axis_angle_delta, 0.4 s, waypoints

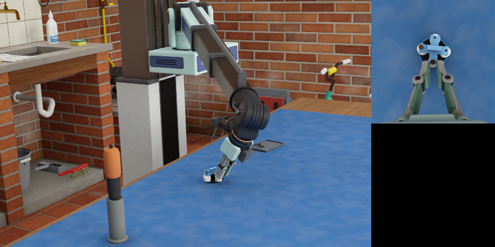R 608 -708 796, -54 16 -83, 17 98 8, 13. Base. Camera 1478 -2152 1379, -55 80 -25, 83 56 -4

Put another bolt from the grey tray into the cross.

position: 0.8 0.5 3.5; rotation: -0.62 -0.76 0.18 0.4
base: 0.0 0.1 0.0
